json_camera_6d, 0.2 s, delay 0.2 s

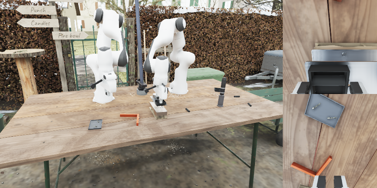R -215 -3 1143, 0 94 34, -53 -29 80, 12. L 121 36 1211, -3 94 33, -20 -33 92, 58. Camera 575, 0 -94 -34
{"right": {"position": [-0.215, -0.003, 1.143], "rotation": [-0.850, 0.182, -0.495, -0.527, -0.291, 0.798], "gripper": 0.012}, "left": {"position": [0.121, 0.036, 1.211], "rotation": [-0.979, 0.034, -0.200, -0.200, -0.329, 0.923], "gripper": 0.058}}

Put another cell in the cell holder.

{"right": {"position": [-0.215, -0.003, 1.143], "rotation": [-0.850, 0.182, -0.495, -0.527, -0.291, 0.799], "gripper": 0.012}, "left": {"position": [0.148, 0.010, 1.209], "rotation": [-0.979, 0.041, -0.198, -0.200, -0.327, 0.924], "gripper": 0.058}}
